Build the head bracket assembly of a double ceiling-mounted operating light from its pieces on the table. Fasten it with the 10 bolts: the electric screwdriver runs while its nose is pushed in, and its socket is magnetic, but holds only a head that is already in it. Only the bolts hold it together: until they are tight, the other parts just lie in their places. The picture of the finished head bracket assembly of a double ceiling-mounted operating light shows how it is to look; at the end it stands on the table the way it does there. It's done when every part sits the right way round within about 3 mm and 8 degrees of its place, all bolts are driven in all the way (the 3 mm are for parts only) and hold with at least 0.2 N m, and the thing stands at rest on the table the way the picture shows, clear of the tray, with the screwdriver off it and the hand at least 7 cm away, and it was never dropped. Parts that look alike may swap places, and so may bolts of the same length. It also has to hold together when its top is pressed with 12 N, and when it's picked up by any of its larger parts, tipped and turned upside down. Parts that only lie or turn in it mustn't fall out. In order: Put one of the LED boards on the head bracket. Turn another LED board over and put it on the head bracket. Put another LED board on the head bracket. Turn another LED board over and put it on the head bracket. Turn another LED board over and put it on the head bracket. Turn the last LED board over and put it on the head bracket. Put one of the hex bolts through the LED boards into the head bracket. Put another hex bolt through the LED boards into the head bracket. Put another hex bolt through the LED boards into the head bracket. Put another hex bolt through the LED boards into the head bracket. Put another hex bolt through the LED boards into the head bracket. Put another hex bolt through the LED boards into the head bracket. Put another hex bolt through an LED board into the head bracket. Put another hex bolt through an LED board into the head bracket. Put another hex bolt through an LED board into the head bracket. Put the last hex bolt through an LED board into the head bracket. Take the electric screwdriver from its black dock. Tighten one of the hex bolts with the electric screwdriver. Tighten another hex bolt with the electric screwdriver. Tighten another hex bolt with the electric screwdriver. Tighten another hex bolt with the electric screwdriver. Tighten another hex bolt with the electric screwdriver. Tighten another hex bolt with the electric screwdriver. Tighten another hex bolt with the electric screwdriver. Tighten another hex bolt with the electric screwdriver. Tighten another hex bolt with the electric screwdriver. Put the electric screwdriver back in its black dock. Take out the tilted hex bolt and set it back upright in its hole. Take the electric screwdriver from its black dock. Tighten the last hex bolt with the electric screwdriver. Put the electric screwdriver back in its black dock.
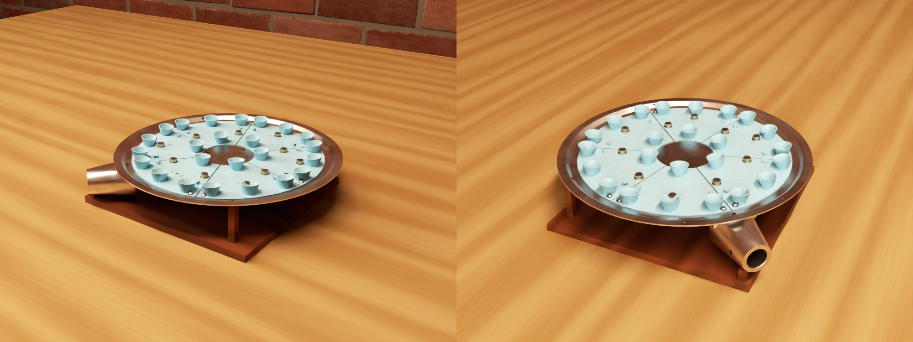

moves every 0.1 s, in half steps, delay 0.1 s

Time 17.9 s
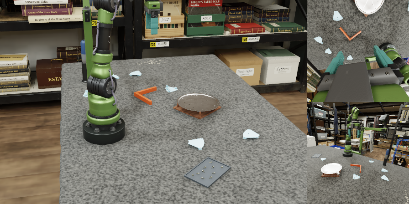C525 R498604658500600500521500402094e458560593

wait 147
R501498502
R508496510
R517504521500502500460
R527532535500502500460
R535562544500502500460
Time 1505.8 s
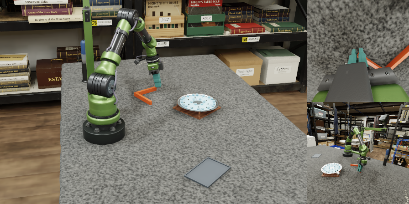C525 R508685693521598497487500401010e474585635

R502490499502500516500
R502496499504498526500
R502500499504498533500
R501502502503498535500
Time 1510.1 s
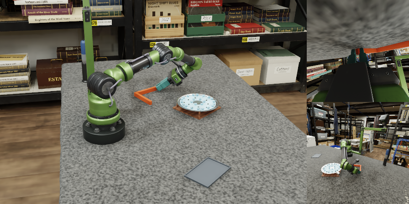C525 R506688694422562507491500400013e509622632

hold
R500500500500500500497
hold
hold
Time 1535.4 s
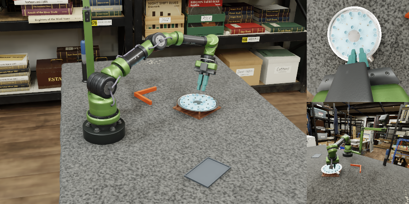C525 R556672654481591462408497538013e502610634

R460450552496434500540
R459454553496432500533
R458460551496434500500
R460466550496434500500
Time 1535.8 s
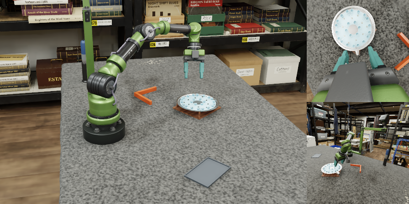C525 R547661665502589455401497490067e490601639

R460470550496432500500
R458470551497432499500e451454489
R455470550497434499500e464450475
R453470551497434497500e477452468
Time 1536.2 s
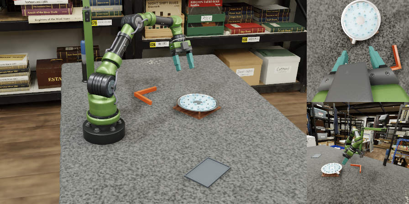C525 R538654676525588460418497442067e478591639

R452470551499434496500e480454465
R449470550499434496500e482458464
R446472549499434496500
R444474548499434496500e480464465
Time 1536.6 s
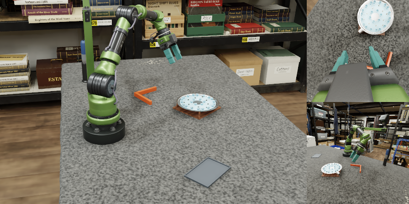C525 R527648687544586476457497410067e473582632

R440474550499432498500
R441474547501434497500e488470464
R439476546501434497500
R438478544500434496500
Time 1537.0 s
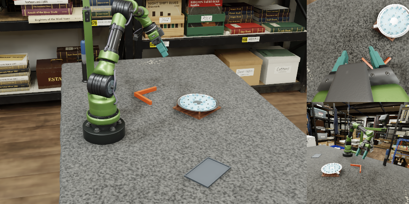C525 R514642698553585501506498400067e469574624

R433480544501434497500
R432480540501434497500
R431478538503432497500
R429476537504432499500
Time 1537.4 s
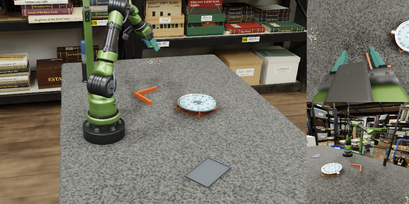C525 R500638707547583528554497416067e466569617

R426474536504434499500
R425476532504434499500
R424478530504434499500
R425480528504434499500
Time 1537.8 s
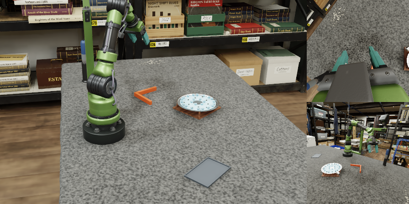C525 R484633715528582550588498453067e465566611

R424478526504432500500
R421478523503432501500
R419478519504432500500
R420480515504432500500
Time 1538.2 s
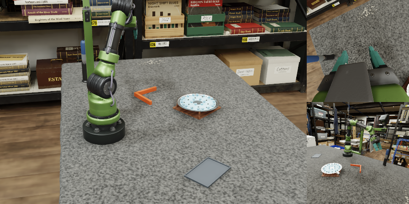C525 R466628720500580559600499502067e470567609

R420482515504432500500
R419484513503432501500
R419486508503432503500
R418488505503432503500
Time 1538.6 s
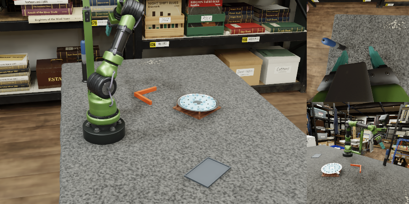C525 R449624723470579554586499550067e479572614

R416492501503432503500
R418496498503432503500
R422502494501436504500
R428512492501440504500
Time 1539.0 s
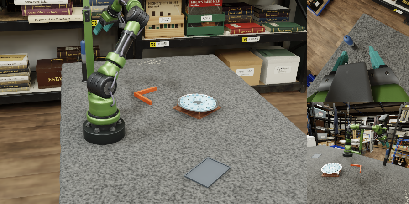C525 R431622723445577533551499586067e484583627

R446520494501454502500
R468528495501472502500
R486522497501486502500
R496510500
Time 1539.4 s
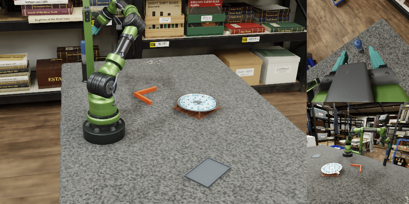C525 R421627721436576515523500597067e480592638

hold
hold
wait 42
R496502501
R491512504
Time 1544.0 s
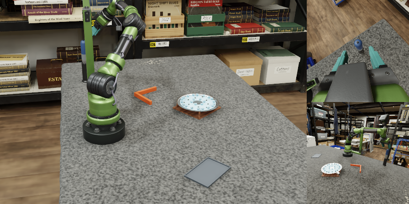C525 R420627721436575515523500597067e480593639

R481524506
R471536507
R465542510
R465540510
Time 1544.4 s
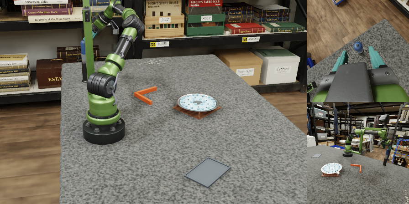C525 R416633723436575515523500597067e479594641

R471534509
R479524506
R484518504
R486518503
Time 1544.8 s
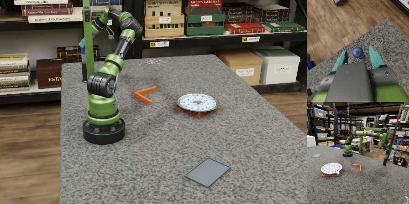C525 R410640724436575515523500597067e477597644

R486518503
R486516503
R488512503
hold
